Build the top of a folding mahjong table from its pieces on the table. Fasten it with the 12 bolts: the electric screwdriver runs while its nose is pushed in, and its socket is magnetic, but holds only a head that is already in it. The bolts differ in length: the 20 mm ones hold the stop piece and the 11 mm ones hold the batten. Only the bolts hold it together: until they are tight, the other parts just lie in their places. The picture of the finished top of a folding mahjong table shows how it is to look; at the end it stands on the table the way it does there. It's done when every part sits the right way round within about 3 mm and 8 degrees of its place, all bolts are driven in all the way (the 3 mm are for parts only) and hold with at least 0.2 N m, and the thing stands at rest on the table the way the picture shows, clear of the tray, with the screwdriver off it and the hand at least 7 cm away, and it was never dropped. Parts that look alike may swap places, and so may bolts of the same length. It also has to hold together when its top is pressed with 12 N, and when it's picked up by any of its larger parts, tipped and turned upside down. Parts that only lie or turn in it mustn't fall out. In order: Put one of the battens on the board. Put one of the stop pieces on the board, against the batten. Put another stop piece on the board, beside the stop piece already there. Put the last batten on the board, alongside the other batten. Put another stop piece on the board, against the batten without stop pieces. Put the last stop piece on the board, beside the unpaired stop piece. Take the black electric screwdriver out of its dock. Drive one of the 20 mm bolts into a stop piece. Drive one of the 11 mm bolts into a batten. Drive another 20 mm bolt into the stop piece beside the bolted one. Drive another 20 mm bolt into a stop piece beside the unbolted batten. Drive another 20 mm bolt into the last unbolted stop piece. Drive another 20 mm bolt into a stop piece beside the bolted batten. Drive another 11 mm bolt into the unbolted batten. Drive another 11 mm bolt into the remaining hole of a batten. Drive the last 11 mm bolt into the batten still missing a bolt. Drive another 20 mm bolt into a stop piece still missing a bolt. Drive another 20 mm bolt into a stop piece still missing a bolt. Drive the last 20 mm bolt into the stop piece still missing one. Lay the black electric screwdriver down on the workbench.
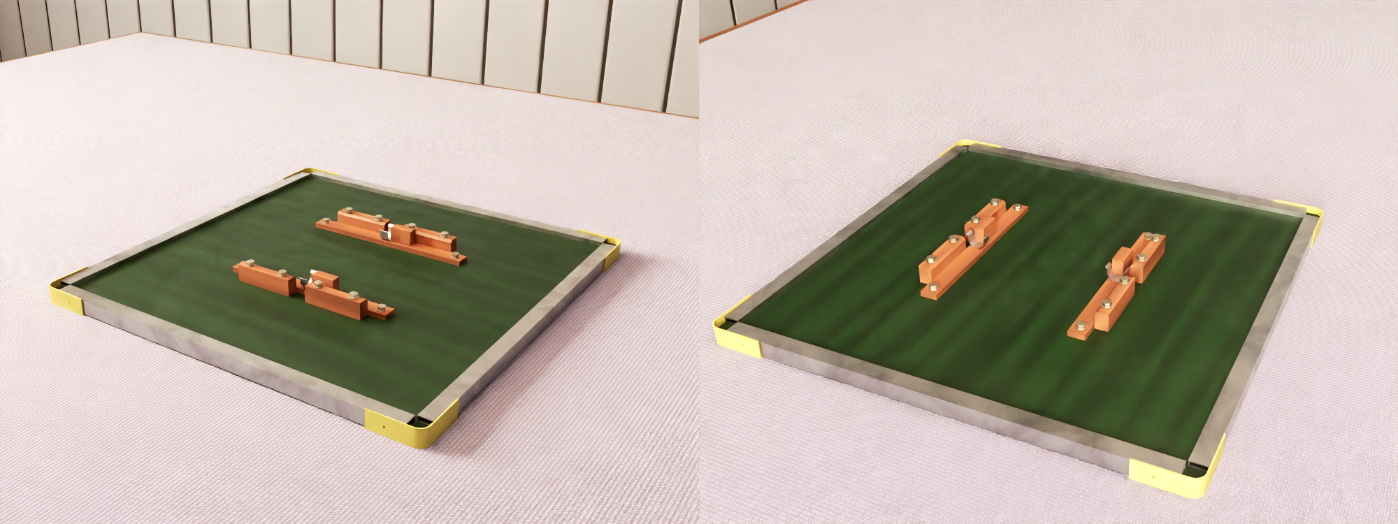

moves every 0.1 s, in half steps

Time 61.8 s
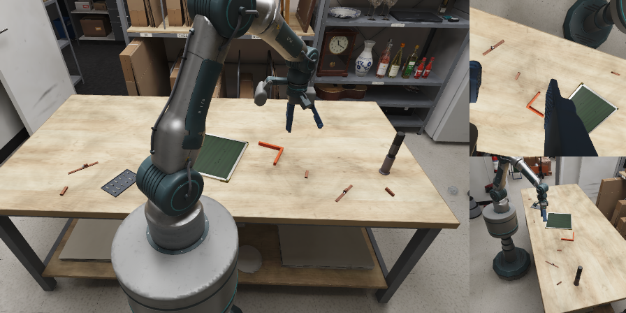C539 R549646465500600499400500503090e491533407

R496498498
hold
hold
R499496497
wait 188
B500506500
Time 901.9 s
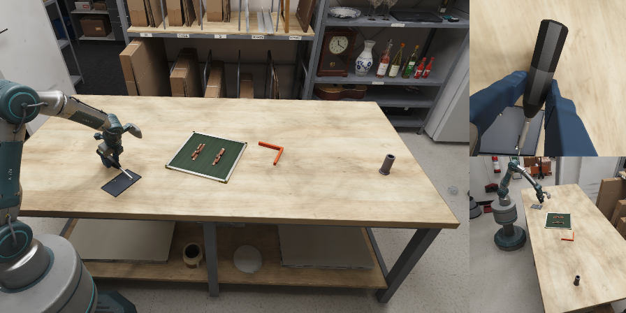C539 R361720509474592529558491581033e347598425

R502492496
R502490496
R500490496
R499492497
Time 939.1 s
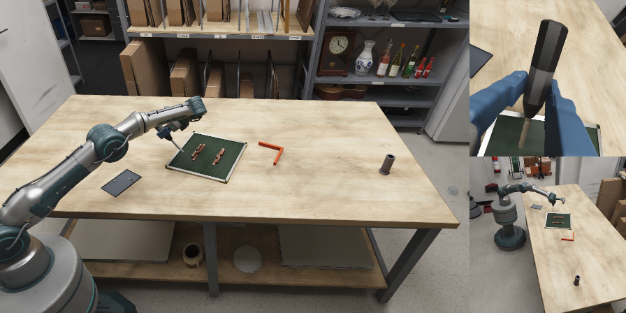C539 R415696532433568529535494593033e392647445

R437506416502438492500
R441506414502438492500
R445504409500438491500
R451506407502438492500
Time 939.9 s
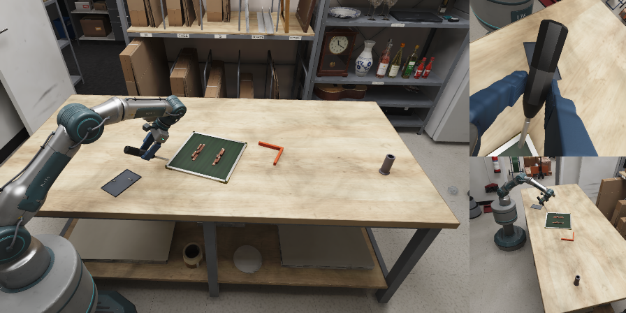C539 R398700495440576476449487585033e378625441

R486510410505438494500
R491510412507438495500
R495510417508438497500
R502510422508438497500
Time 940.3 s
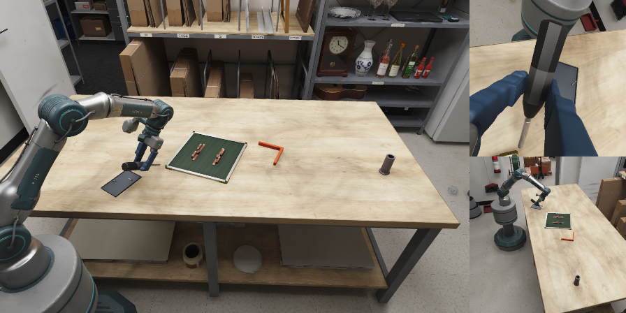C539 R397703477457580458417484554033e370615436

R510508429508440497500
R516508434507440499500
R519510440509438500500
R524512449508438502500
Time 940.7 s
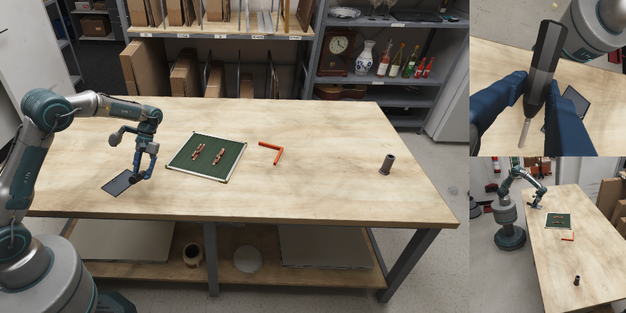C539 R400706466475583450403482518033e364608431

R527510460508438502500
R531510471507438504500
R532510481507440504500
R532510490506440505500
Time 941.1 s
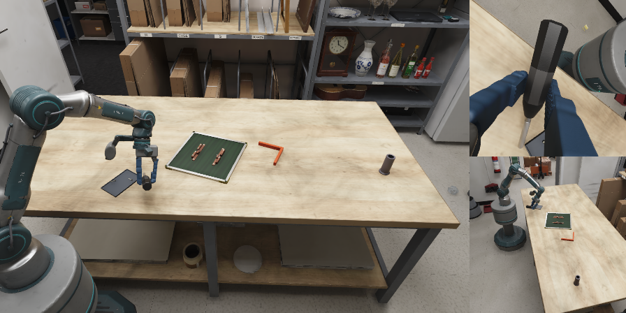C539 R407709459498586449408478468033e361604428

R532510499506440505500
R529510504506442505500
R523508507506448505500
R518508509504456505500
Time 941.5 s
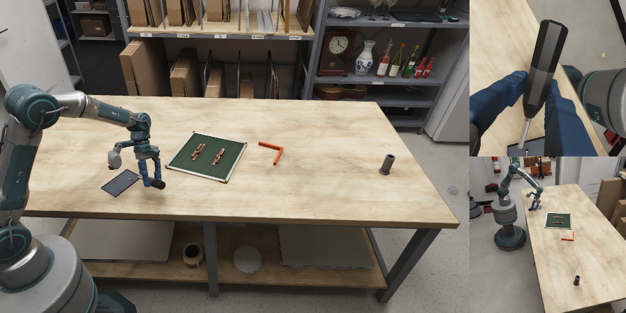C539 R413712460511588453426476437033e359602426

R508508511503466504500
R498510508501476503500
R491510504
R490510502
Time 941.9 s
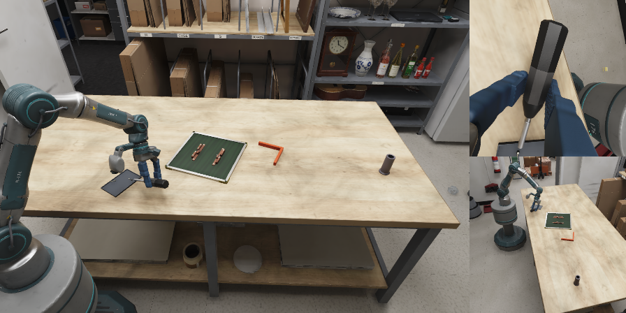C539 R413715462517589457440475424033e358602426

hold
hold
hold
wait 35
R496496500
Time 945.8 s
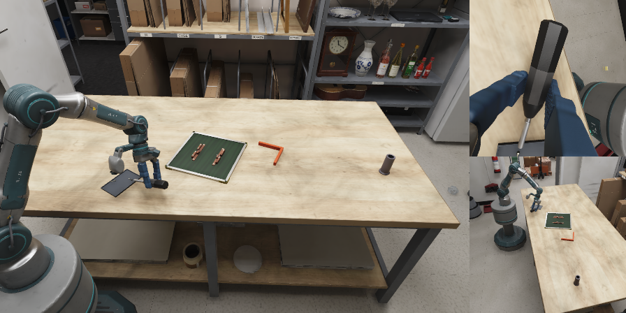C539 R413716462517589457439475425033e358602427

R492500503
R488502505
R487502507
R486500506
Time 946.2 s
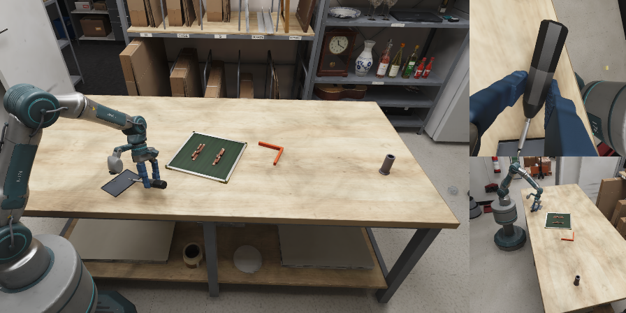C539 R411717464517589457439475425033e357603428

R487500504
R488500505
R488500505
R490500506
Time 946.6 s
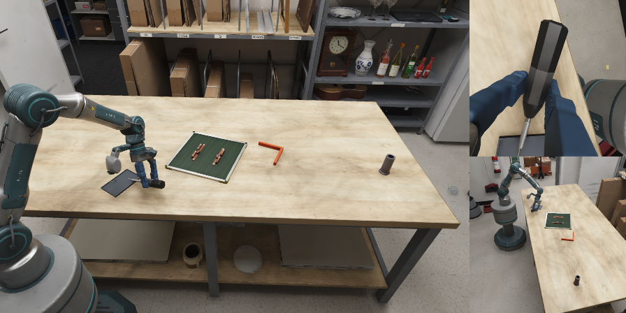C539 R408718465517589457439475424033e357603429

hold
hold
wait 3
R496496500
R490498502
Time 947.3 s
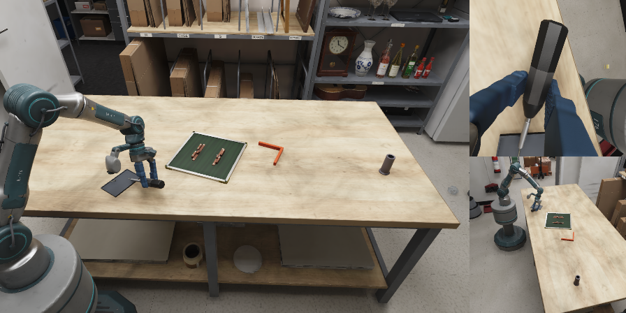C539 R408719465517589457440475424033e357603429

R486500506
R486500506
R486498506
R486498506
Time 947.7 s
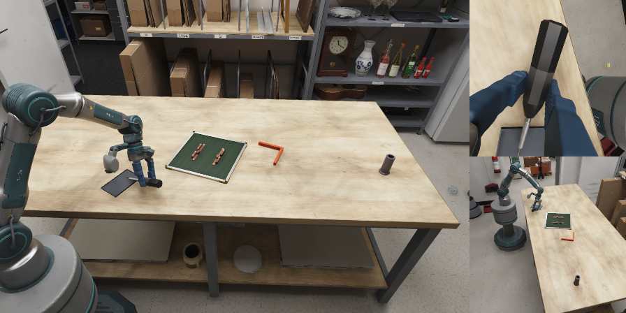C539 R405719467516589458440475424033e356603430

R484498505
R484498505
R487498504
hold
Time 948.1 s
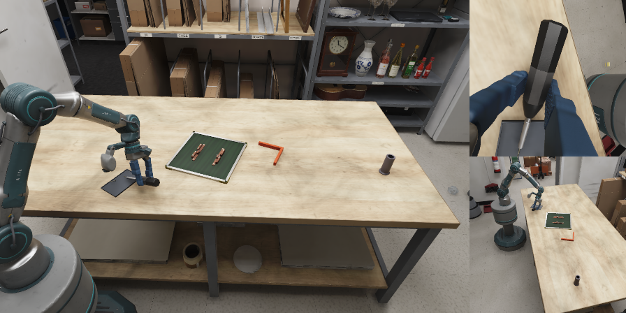C539 R402719469516589458440475424033e354603430

hold
hold
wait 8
R495498497498502495500
R487498498498508495500
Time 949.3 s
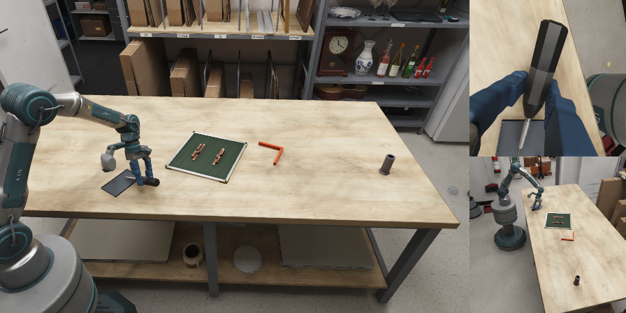C539 R402719469516589458439475424033e354603430

R482498500497508496500
R486498506
R491498509497498496500
R493498510497496496500
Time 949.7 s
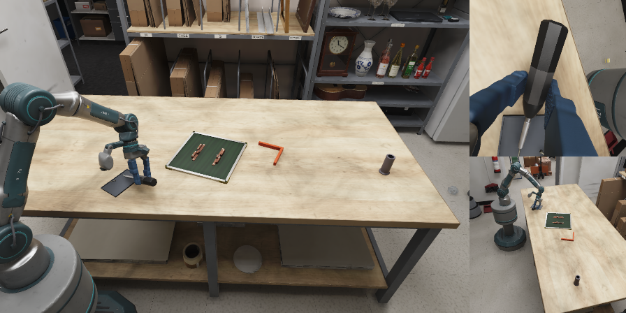C539 R400719470515589457437475426033e353603431

R491498509497496496500
R490498511497496496500
R491498509497496496500
R491498504
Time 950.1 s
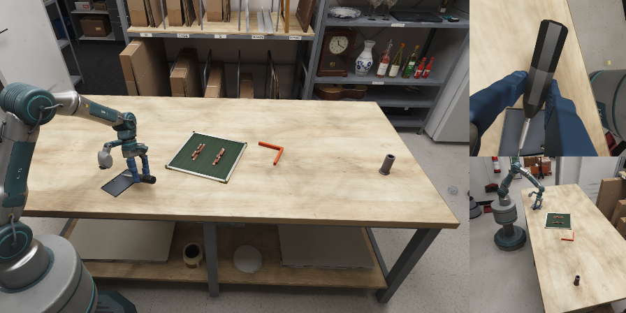C539 R398719473516589458439475424033e352604432

R493498501494502499500
R491496500483508507500
R490494502475512514500
R493492501471512517500
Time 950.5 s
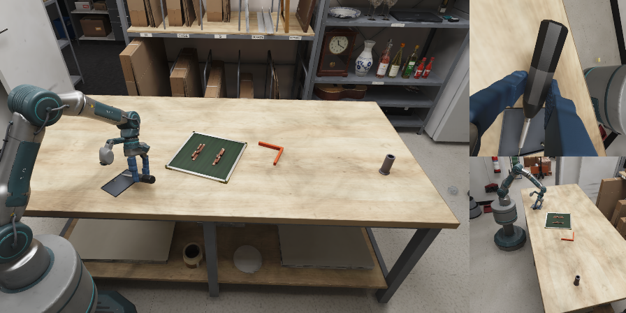C539 R397718473509585449438464430033e355608437

R493492501476510512500
R494494499486506506500
hold
hold
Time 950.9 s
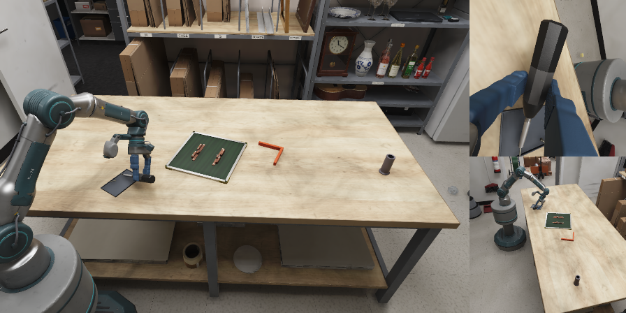C539 R397717473500579439437453438033e358613442

hold
hold
hold
R496494500
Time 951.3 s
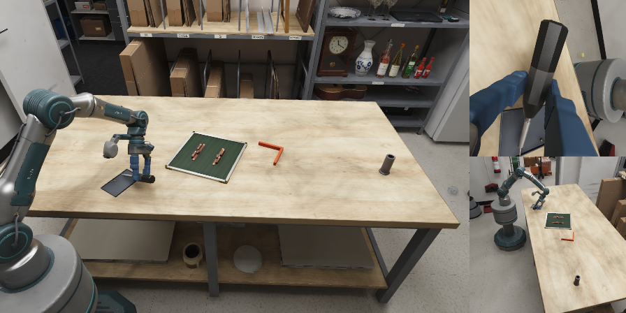C539 R396717473500579439437453438033e358613442

R496492500
R495492502
R497492501
R501490498
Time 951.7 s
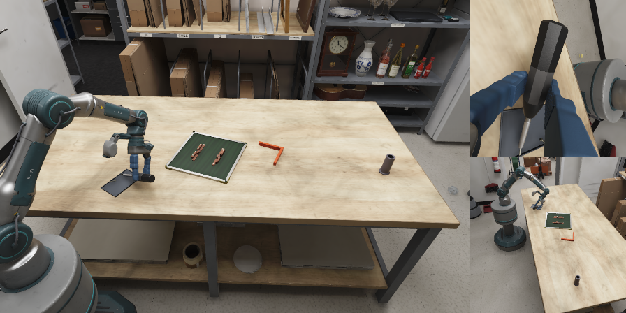C539 R396717473501579439436453439033e358613442

R505486494
R510480485
R515478479
R518478473
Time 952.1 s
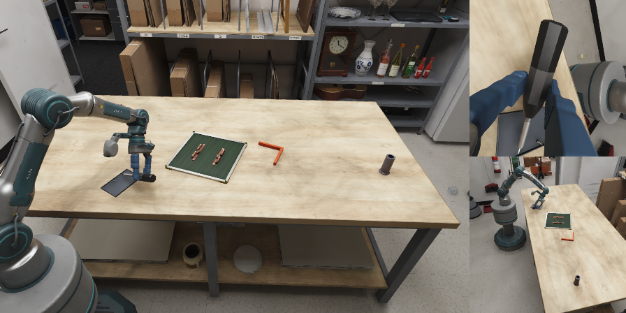C539 R399714471501579439437453438033e359611440

R514482478
R506488488
hold
hold
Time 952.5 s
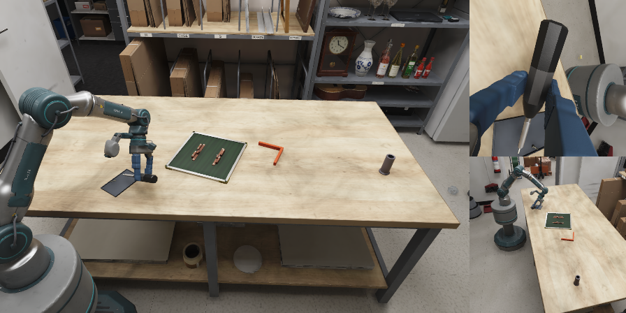C539 R401712468501579439437453438033e359610438

hold
hold
hold
hold
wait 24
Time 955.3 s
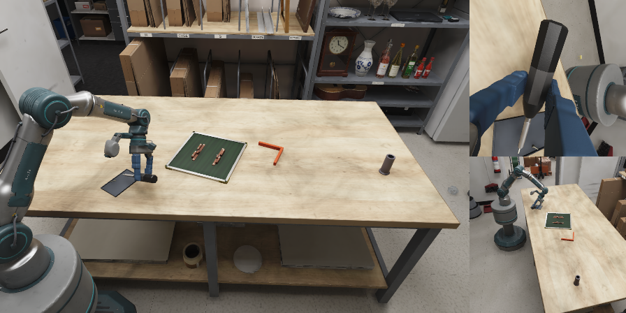C539 R401712468501579439437453438033e359610438

hold
hold
hold
hold
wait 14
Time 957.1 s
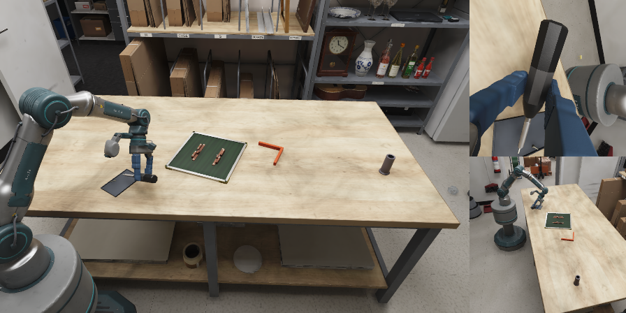C539 R401712468501579439437453438033e359610438

R500488500
R506474501501498498500
R521464511499494493500
R539460525497486485500
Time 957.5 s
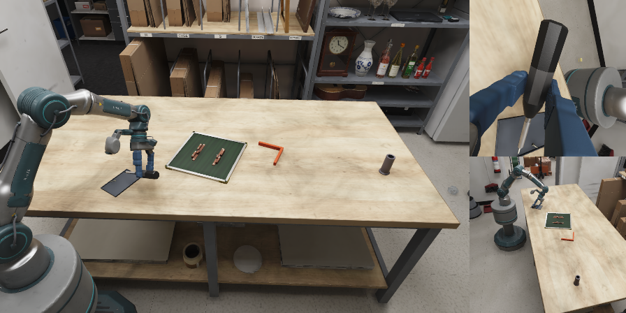C539 R404707469505579439437455437033e359609437

R551460537493480478500
R559458546490476475500
R564458551491474473500
R569460553493474470500
